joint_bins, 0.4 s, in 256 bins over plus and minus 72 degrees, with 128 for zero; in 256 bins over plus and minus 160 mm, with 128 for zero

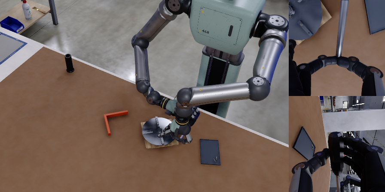R joints 6 35 -39 97 -44 30 12, 382 32 134, 6 100 0, -2 0 100, 23, tips 0 -22 145, 23 19 146, 0 19 146, -23 18 147. L joints 82 11 -95 76 -81 -7 63, 552 31 131, 0 0 -100, 3 100 0, 0, tips 0 8 128, 23 -85 141, 0 -4 130, -23 -93 138. Torso joints 787. Base. Camera 1499 333 1477, -61 -32 -73, -48 88 2

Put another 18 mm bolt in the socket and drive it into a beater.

128 128 128 128 128 128 128 15 128 128 128 128 128 128 128 128 128 128 128 128 128 127 128 126 128 128 127 0 128 129 129 128 124 126 128 126 130 128 126 126 128 128 128 128
